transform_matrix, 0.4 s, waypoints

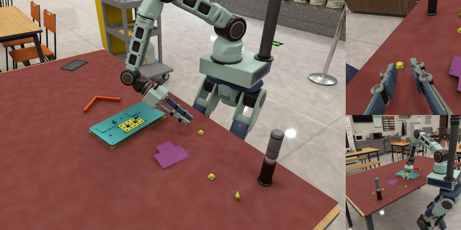R 391 43 65, -25 83 -51, 94 34 10, 29. Base. Camera 1086 568 671, -63 -54 -56, -65 76 -1
matrix: -0.252 0.935 -0.248 0.391 0.449 0.340 0.826 0.043 0.857 0.097 -0.506 0.065; gripper: 0.029
base: 0.000 0.000 0.000

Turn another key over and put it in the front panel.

matrix: -0.075 0.982 -0.171 0.365 0.374 0.186 0.909 0.069 0.925 0.004 -0.381 0.051
